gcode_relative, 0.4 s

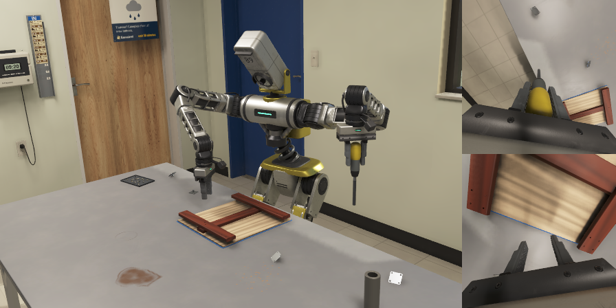R 436 -53 829, 0 2 -100, 91 42 0, 47. L 378 568 1060, 0 0 -100, 68 -73 0, 34. Base. Camera 1685 1253 1529, -70 -65 -29, -67 74 -5

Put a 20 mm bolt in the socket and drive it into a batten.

T1 G91 G1 X-4.4 Y-87.5 Z-1.7 A-0.3 B0.2 C-4.2 S40.8
T2 G91 G1 X12.3 Y-79.3 Z2.4 A0.2 B-0.1 C-10.6 S24.5
